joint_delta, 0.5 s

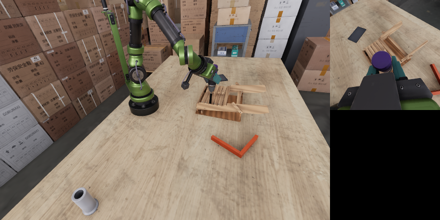R joints 10 8 -59 127 44 75 -143, 280 -235 195, 72 19 -66, 25 -97 0, 38. Camera -134 -724 504, 27 76 -60, 91 -40 -10

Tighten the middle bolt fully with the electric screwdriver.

R504510502502505503491462
